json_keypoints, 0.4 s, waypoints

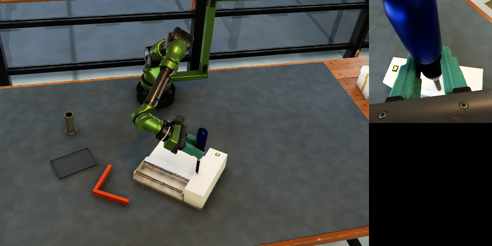R 520 47 190, 30 83 -47, 94 -34 0, 29. Camera 1477 -307 1243, -70 21 -68, 23 97 7
{"arm": {"points": [484.5, -52.1, 247.2, 497.2, 55.8, 190.5, 543.6, 39.0, 190.4]}}

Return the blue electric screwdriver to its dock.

{"arm": {"points": [484.5, -51.9, 248.5, 511.1, 51.2, 192.2, 529.9, 44.4, 192.2]}}
